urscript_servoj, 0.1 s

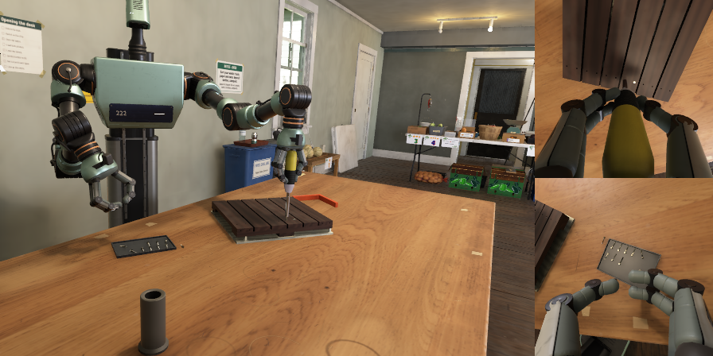R joints 28 2 94 29 -100 77, 608 -142 870, 32 45 -83, 44 -85 -28, 11, tips 0 -15 130, 12 14 131, -12 13 131. L joints 67 7 43 3 -110 -91, 681 311 936, -1 -1 -100, -7 100 -1, 23, tips 0 25 145, 12 -13 146, -12 -17 146. Torso joints 641. Base. Camera 1605 -280 1168, -85 48 -21, 48 88 5
servoj([0.4924, 0.0309, 1.6489, 0.5065, -1.7486, 1.3455]) # right
rq_move(233) # right
set_thumb([0.000, -0.015, 0.130]) # right
set_index([0.012, 0.014, 0.131]) # right
set_middle([-0.012, 0.013, 0.131]) # right
servoj([1.1723, 0.1294, 0.7419, 0.0587, -1.9274, -1.5944]) # left
rq_move(209) # left
set_thumb([0.000, 0.025, 0.145]) # left
set_index([0.012, -0.013, 0.146]) # left
set_middle([-0.012, -0.017, 0.146]) # left
set_torso([0.641])
set_base([0.000, 0.000, 0.0000])

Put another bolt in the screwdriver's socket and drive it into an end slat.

servoj([0.4918, 0.0313, 1.6501, 0.5070, -1.7489, 1.3455]) # right
set_thumb([0.000, -0.014, 0.130]) # right
servoj([1.2008, 0.1390, 0.6854, 0.0866, -1.9206, -1.5973]) # left
rq_move(238) # left
set_thumb([0.000, 0.013, 0.142]) # left
set_index([0.012, -0.008, 0.144]) # left
set_middle([-0.012, -0.006, 0.143]) # left
set_base([0.000, 0.000, -0.0003])
